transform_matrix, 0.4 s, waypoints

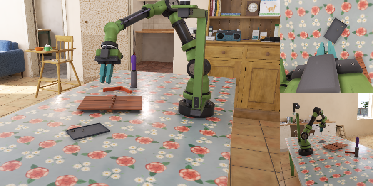R 320 311 197, -7 46 -89, 99 10 -3, 14. Camera -163 1224 426, 33 -90 -27, -94 -35 0
matrix: -0.076 0.995 -0.072 0.320 0.883 0.100 0.458 0.311 0.462 -0.029 -0.886 0.197; gripper: 0.014

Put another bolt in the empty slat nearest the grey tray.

matrix: -0.326 0.904 -0.277 0.359 0.711 0.428 0.558 0.419 0.623 -0.015 -0.782 0.084
